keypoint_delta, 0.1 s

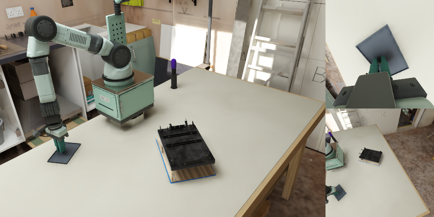R -503 816 1070, 1 100 0, 84 -1 -54, 10. Camera 838, -2 50 87, 100 3 0

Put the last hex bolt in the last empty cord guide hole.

R500502500509501495491501506
